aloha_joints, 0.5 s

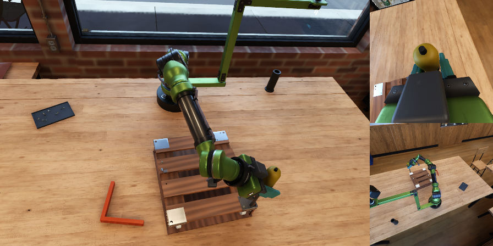R joints 14 55 35 54 3 85 -116, 565 191 209, -1 82 -58, 100 0 0, 40. Camera 837 -120 778, -66 14 -74, 12 99 8
[0.249, 0.964, 0.619, 0.943, 0.047, 1.481, -2.029, 0.43]

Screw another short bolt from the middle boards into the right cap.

[0.250, 0.964, 0.620, 0.956, 0.051, 1.464, -2.030, 0.26]
